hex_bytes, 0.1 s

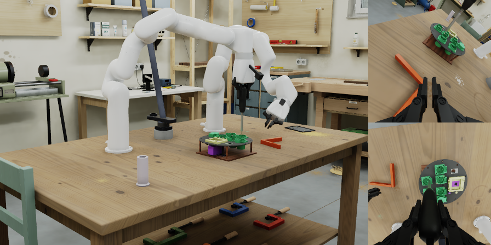R 260 227 1941, 0 100 -2, -78 -1 -63, 31. L 422 400 2142, -54 48 -69, -83 -47 32, 8. Camera 498, 0 18 98, 100 0 0

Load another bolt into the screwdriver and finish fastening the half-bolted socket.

800800800800800800FFF7B67977638977EC6DDE61
